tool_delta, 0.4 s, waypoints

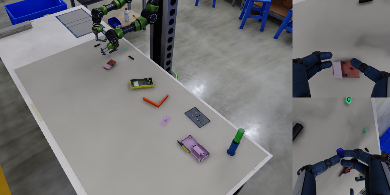R -356 1154 1754, 45 86 -23, 89 -46 3, 3, tips 0 -11 130, 12 14 131, -12 5 129. L -317 1140 1563, -54 82 17, 71 34 61, 40, tips 0 30 130, 12 -28 131, -12 -28 131. Base. Camera 1995, 0 73 69, 100 0 0

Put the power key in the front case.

R511501483467485503497t500505497i500492496m500500500 L560557504509537499463t500477487i500517493m500517493 B500500500
